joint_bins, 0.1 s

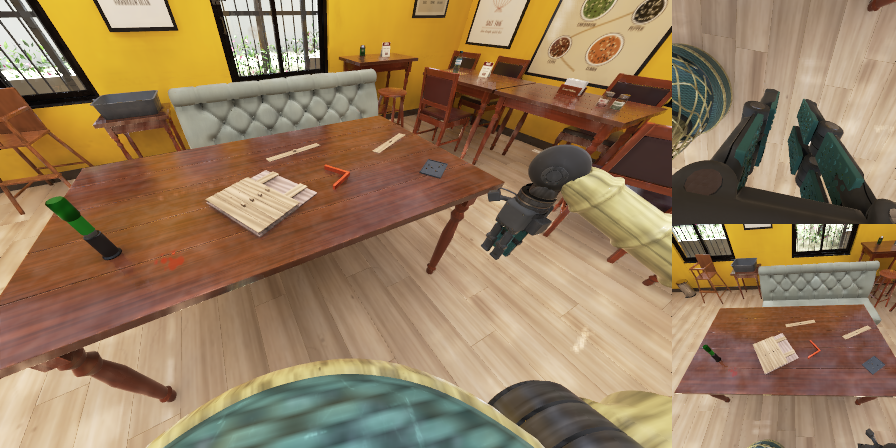R joints 148 104 52 133 -85 -111 -153, 426 -512 98, 0 1 -100, 13 -99 -1, 22. Torso joints 456. Base. Camera 130 -18 549, 71 -14 -69, -20 -98 0

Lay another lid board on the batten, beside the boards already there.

128 123 125 127 130 133 127 51 128 128 128 125
